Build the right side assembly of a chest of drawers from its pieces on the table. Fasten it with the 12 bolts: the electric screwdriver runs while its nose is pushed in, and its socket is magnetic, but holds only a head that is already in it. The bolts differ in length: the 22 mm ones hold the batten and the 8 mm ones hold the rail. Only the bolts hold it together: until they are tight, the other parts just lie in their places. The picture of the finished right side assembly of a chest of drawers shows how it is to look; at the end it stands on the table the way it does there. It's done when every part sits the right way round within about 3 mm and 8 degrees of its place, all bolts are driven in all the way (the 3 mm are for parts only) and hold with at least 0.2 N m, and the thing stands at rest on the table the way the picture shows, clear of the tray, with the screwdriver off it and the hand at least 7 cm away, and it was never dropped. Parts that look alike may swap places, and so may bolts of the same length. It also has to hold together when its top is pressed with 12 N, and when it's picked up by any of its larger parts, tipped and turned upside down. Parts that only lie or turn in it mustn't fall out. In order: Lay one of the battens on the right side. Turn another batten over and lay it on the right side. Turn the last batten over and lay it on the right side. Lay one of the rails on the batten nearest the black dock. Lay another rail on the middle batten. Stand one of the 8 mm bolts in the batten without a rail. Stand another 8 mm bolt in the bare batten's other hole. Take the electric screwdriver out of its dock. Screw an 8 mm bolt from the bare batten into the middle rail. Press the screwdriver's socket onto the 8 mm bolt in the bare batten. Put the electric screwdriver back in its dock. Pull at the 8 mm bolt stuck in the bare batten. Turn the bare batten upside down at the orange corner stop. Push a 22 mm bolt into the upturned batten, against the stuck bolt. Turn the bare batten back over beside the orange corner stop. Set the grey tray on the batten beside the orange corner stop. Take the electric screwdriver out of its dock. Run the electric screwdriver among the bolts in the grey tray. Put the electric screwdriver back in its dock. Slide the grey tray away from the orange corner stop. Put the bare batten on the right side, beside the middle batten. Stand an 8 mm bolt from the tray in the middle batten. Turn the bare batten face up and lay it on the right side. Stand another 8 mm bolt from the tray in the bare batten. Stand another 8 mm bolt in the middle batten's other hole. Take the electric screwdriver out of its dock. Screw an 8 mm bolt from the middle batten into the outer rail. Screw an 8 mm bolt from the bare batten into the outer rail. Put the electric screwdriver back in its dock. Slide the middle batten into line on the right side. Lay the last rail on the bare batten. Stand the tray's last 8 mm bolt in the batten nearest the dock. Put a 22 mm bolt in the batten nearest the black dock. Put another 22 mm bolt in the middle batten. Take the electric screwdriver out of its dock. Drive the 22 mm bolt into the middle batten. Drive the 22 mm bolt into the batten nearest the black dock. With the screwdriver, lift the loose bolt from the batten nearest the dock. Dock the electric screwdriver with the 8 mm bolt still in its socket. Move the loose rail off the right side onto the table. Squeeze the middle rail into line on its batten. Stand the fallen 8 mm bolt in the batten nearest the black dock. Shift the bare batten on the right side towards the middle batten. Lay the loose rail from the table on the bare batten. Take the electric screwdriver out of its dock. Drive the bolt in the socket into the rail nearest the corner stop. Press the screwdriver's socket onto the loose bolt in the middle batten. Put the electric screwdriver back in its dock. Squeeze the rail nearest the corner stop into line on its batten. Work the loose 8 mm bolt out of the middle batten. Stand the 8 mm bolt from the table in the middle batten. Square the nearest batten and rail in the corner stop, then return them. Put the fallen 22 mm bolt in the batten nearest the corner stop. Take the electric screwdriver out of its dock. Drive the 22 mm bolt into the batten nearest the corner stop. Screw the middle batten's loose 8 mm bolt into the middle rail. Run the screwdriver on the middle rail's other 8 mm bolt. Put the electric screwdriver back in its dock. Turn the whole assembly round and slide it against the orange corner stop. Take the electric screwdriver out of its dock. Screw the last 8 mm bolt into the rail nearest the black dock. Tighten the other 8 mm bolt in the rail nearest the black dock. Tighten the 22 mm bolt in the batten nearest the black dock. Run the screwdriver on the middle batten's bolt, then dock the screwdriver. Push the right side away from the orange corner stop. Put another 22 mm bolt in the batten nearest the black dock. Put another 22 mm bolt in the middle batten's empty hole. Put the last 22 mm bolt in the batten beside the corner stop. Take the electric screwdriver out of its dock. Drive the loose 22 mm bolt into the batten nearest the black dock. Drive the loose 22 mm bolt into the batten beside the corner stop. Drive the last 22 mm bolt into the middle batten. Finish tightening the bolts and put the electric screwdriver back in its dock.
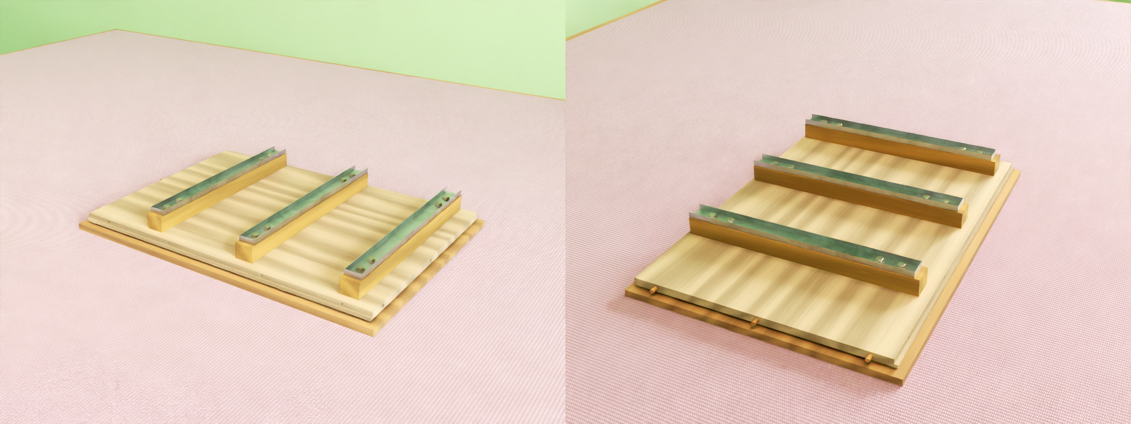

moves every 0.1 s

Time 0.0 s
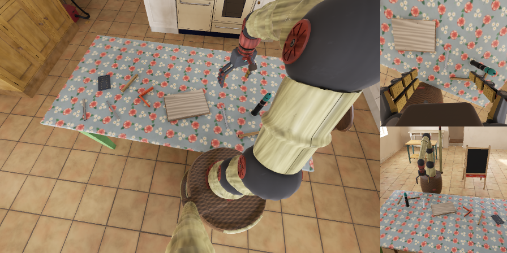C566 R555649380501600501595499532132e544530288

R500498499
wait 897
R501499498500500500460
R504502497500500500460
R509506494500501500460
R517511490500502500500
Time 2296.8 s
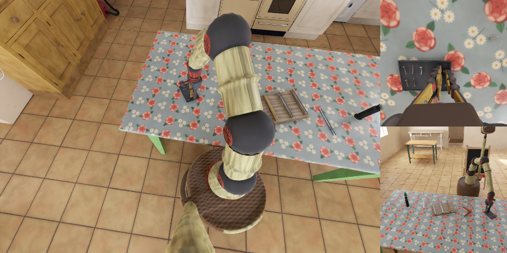C566 R507711400500600501545501411011e523561334

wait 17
R501499499500500500495
R501499499500500500495
R501499499500500500495
R501499499500500500490
hold
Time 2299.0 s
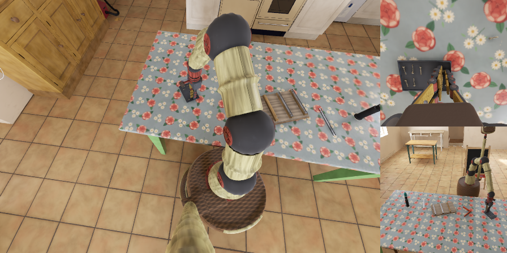C566 R507711400500600501545501411006e523561334

hold
hold
hold
hold
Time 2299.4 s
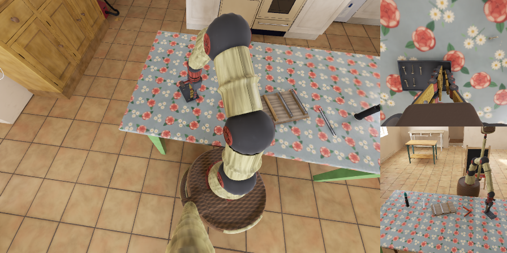C566 R507711400500600501545501411006e523561334

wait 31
R500497499
R500494499
R500488499
R501482499
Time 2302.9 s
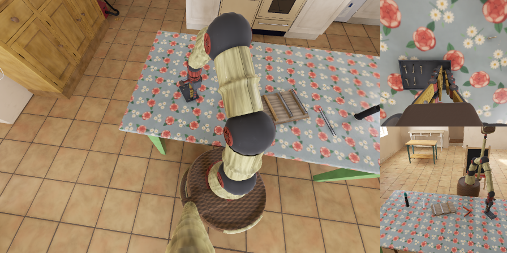C566 R507709399500600501545501411006e524560332

R502476499
R503472499500499500500
R507472498500496500500
R515476496499491500500
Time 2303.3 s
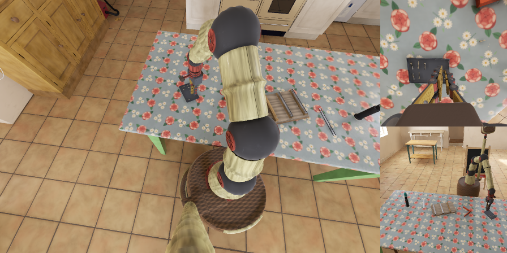C566 R508698399500600501548501412006e526554327

R526483492499484500500
R536488488500477500500
R544493485500472500500
R548498484500469500500
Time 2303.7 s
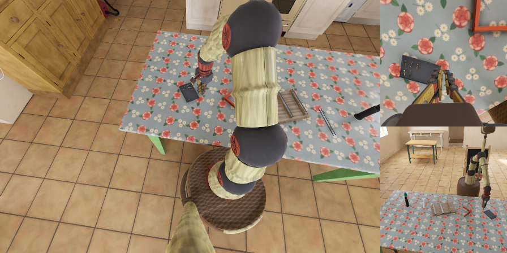C566 R519694396500600501569501427006e533549321

R549501484500467499500
R550501483500466499500
R550500483500466499500
R550499484500466499500
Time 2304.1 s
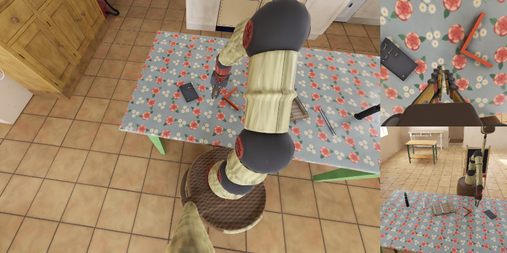C566 R543694389499600502596501474006e542547318

R550500483500466498500
R549500483500466498500
R546502482499467499500
R544503484500470499500
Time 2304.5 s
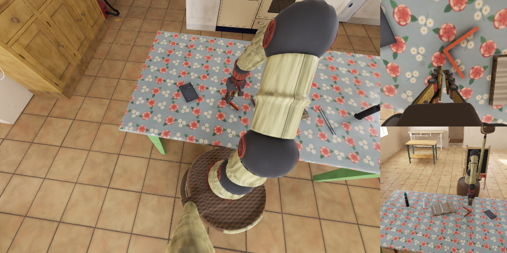C566 R563695382499600501597500523006e551546315

R537506488500476499500
R527510492500482499500
R516513495500488498500
R507515497500494498500
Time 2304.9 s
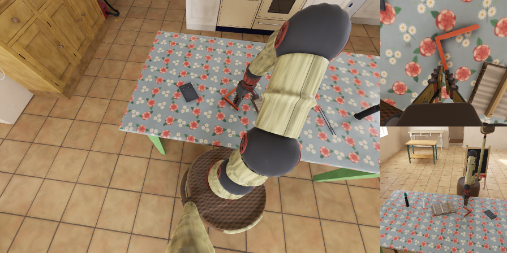C566 R575700379500600501587500549006e557548316

R502512498500498499500
R500508499
R500504499
hold
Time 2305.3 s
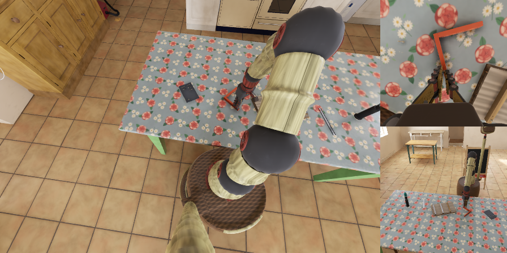C566 R576704378501600501586499551006e558550318

R499499499
hold
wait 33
R500499499
hold
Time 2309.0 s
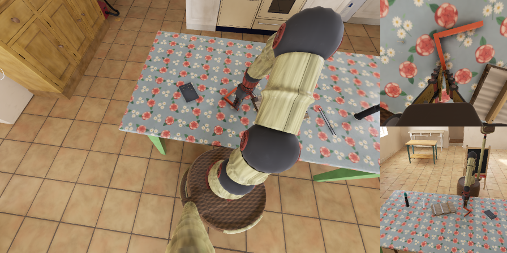C566 R576704379501600501586499551006e558550319

R500500499
R499502499
R499503499
R500502499
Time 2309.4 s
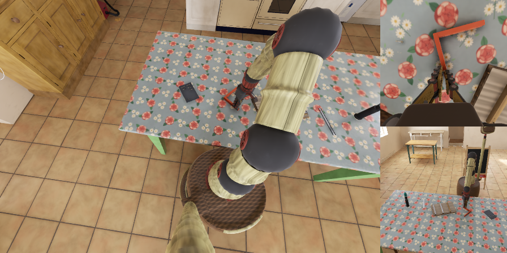C566 R576706379501600501586499551006e558551320

R500501499
R500501499
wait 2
R499499499500500500514
R499499499500500500506
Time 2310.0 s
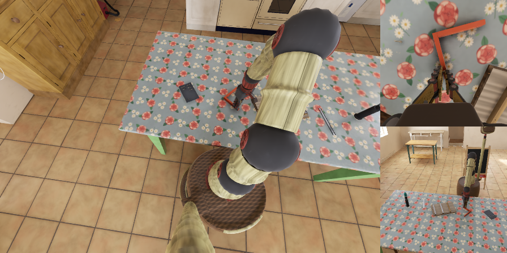C566 R576707379500600501586499551006e558552320

hold
hold
hold
hold
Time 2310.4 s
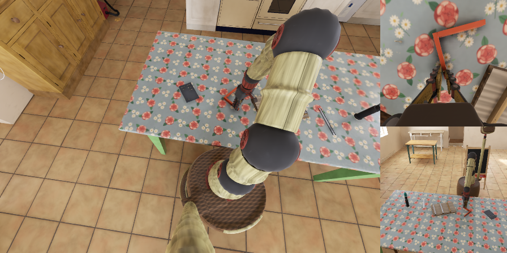C566 R576707379501600501586499551011e558552320

R500498499
R500497499
R500496499499500499500
R499494499496499498500
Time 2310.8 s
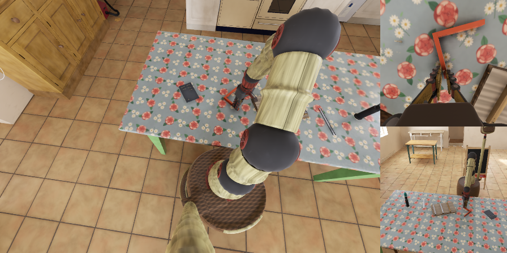C566 R576706379501600499586499551012e558552320

R498493500493497495500
R497493502488496492500
R497494503483495489500
R497495504479494486500
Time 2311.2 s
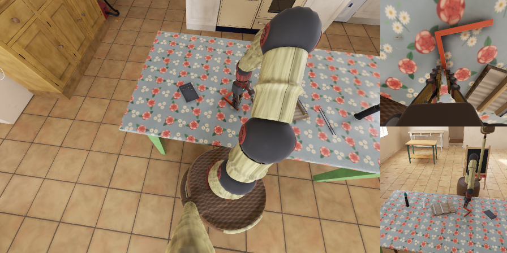C566 R575704380514597480583499556012e554554327

R497496504478493484500
R496497503477492482500
R496498502477493481500
R497499501477495481500
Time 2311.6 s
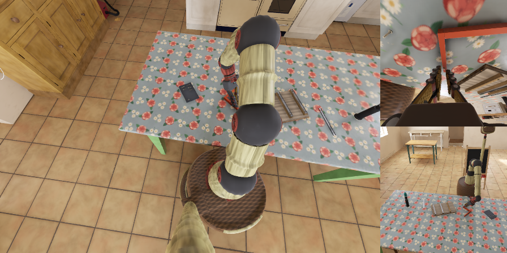C566 R574704381540578453577499564012e545567343

R497500501478496481500
R497503501478497480500
R497504500478498480500
R498505499481499483500
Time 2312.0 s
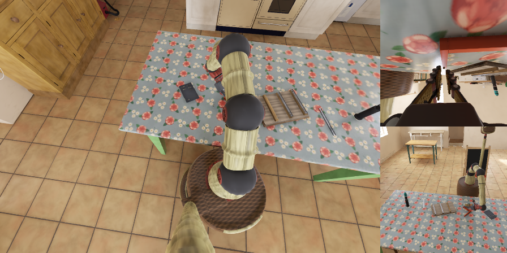C567 R573705381560546435574499567012e537589358

R499503499485500486500
R500501498489500490500
R500501498493499494500
R500500498497499497500
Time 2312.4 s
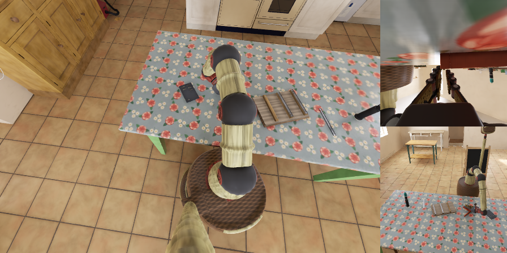C567 R573707381565529430574499568012e534604364

R499499499499500499500
hold
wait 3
R500498498
hold
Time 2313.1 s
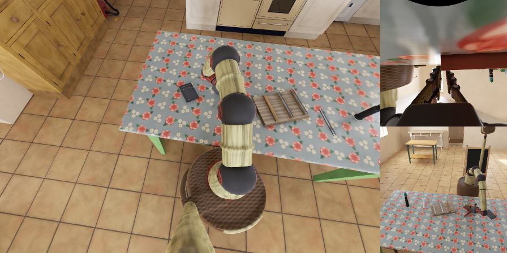C567 R573707381565529429574499567012e534605364

hold
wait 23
R500499499
R500500500
R500501500
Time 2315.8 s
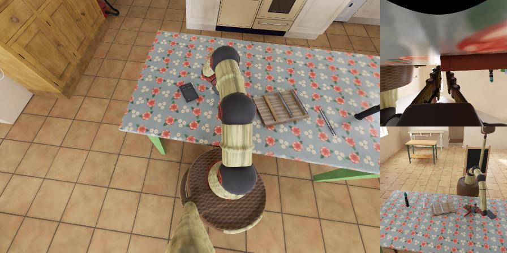C567 R573707381565529429574499567012e534605364

R500501500
R500501499
R500500499
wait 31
R500499499500500500495
hold
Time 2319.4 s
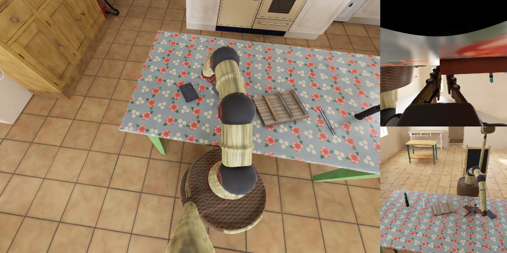C567 R573708382565529429574499567012e534606365

hold
hold
R499499499500500500497
hold
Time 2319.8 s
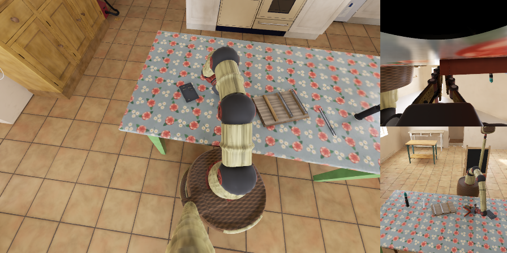C567 R573708382565528429574499567006e534606365

hold
hold
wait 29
R500498499
R500496499
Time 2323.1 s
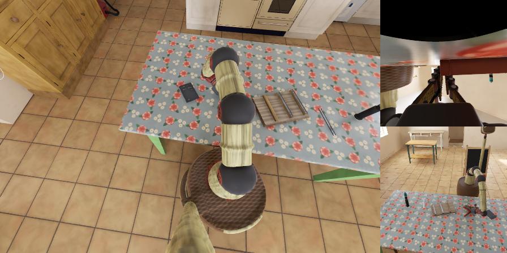C567 R573708382565528429574499567005e533606365

R500494499
R500488499
R500483498
R500478498
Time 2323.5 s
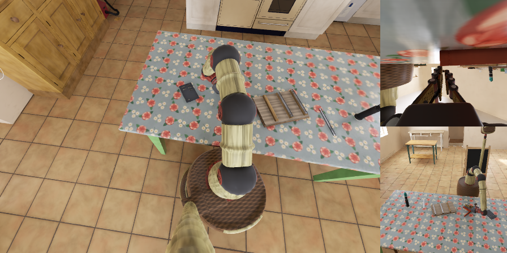C567 R573704381565528429574499568005e534603363

R501475499501500500500
R506474499502501502500
R513477497504503504500
R524482494508504506500
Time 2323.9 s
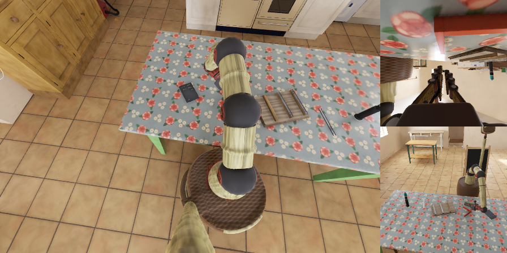C567 R576695381563533429575499566005e537593360

R533488492511506508500
R541492490513507511500
R546496490516508512500
R548496490518508512500
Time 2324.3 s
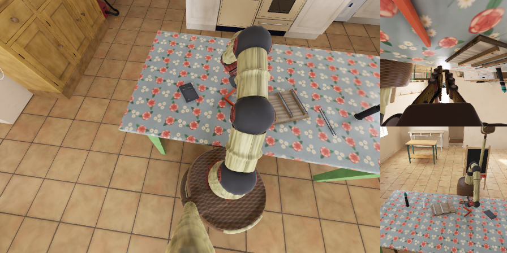C567 R593692378550554432581499559005e551578352

R548497488518508511500
R548497488518508511500
R548498488518508510500
R549499489519508510500
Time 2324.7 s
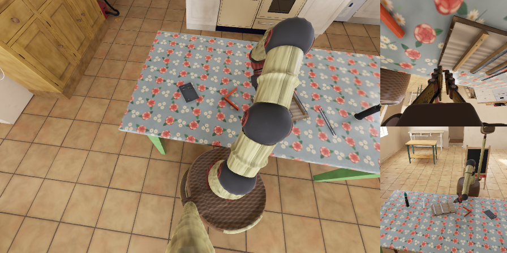C566 R613691374531577444588499548005e567566339

R550500488520508509500
R550500487520508508500
R549500486520507507500
R549500487520507507500
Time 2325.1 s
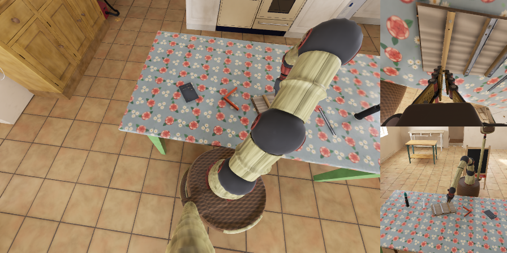C566 R632692370516592463593499538005e581559325

R549500488520508506500
R545501488519508505500
R539504488517506504500
R529507489513505503500
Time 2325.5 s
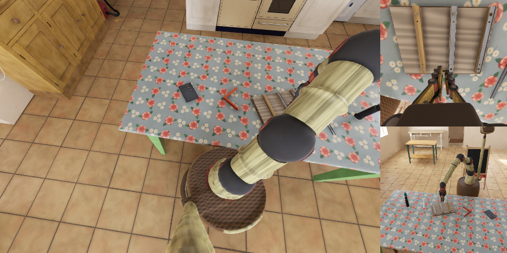C566 R654693365503600492597499526005e593558314

R520510492509503502500
R510511495505502501500
R504511497
R500508499
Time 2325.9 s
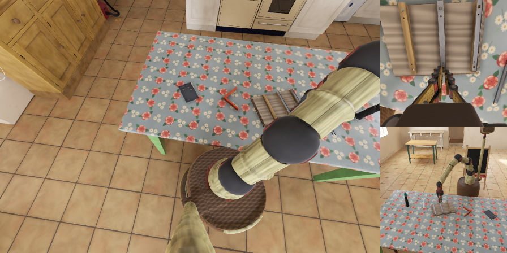C566 R660699363501600500597499522005e598561311

R499504499
R499501499
R499501498
hold
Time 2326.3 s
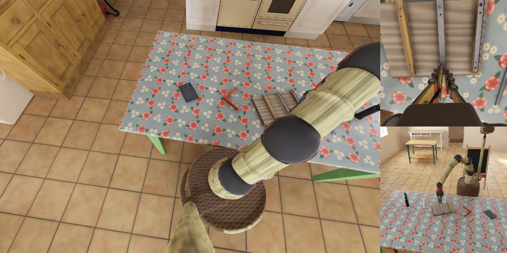C566 R660701363501600500597499522005e599562312

hold
hold
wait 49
R499499499
R499500499
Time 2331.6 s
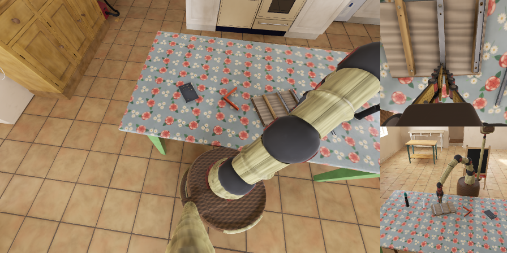C566 R660701363501600500597499522005e599562312

R499502499
R499502499
R499501499
R500500499
